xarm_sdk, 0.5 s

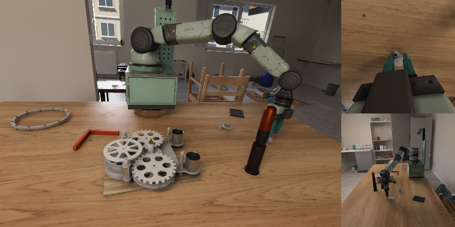R 354 502 818, 0 0 -100, 26 -97 0, 28. Camera 930 -52 1158, -90 16 -40, 15 99 6
arm.set_servo_cartesian([354.5, 502.3, 818.3, 179.8, 0.3, 15.1])
arm.set_gripper_position(253)

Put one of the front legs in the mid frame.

arm.set_servo_cartesian([353.4, 506.1, 801.9, 180.2, 0.1, 14.8])
